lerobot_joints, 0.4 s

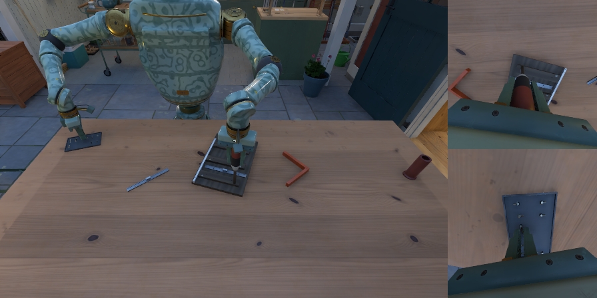R joints 22 81 -44 109 -132 77 -113, 347 -452 23, 0 0 -100, 87 49 0, 7. L joints 81 28 -68 62 108 -115 -127, 614 243 155, 1 0 -100, -26 -97 0, 32. Torso joints 308. Base. Camera 1119 200 690, -72 0 -69, 0 100 1
{"right_j1.pos": 21.8, "right_j2.pos": 80.5, "right_j3.pos": -44.3, "right_j4.pos": 108.5, "right_j5.pos": -131.7, "right_j6.pos": 76.7, "right_j7.pos": -113.0, "right_grip.pos": 7, "left_j1.pos": 80.9, "left_j2.pos": 27.9, "left_j3.pos": -68.1, "left_j4.pos": 61.6, "left_j5.pos": 108.0, "left_j6.pos": -115.4, "left_j7.pos": -126.9, "left_grip.pos": 29, "t1.pos": 308.2, "forward.pos": 0.0, "left.pos": 0.0, "turn_left.pos": 0.0}

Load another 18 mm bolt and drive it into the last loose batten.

{"right_j1.pos": 21.7, "right_j2.pos": 79.5, "right_j3.pos": -44.6, "right_j4.pos": 107.9, "right_j5.pos": -132.6, "right_j6.pos": 76.5, "right_j7.pos": -112.8, "right_grip.pos": 8, "left_j1.pos": 80.4, "left_j2.pos": 27.7, "left_j3.pos": -68.0, "left_j4.pos": 61.1, "left_j5.pos": 107.7, "left_j6.pos": -114.8, "left_j7.pos": -127.6, "left_grip.pos": 20, "t1.pos": 307.9, "forward.pos": 0.0, "left.pos": 0.0, "turn_left.pos": 0.0}
